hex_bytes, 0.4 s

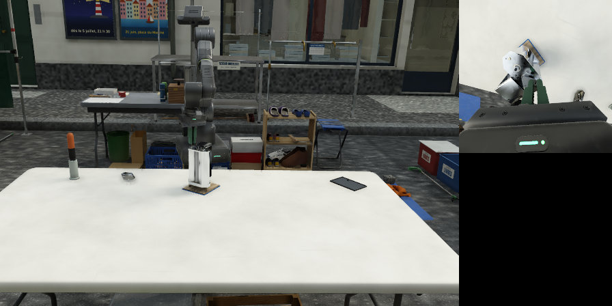R -155 523 1780, -2 100 6, -90 0 -44, 6. Base. Camera 1518, 1 31 95, 100 -2 0

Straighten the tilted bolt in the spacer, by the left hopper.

8127FB809800800800F68800800800
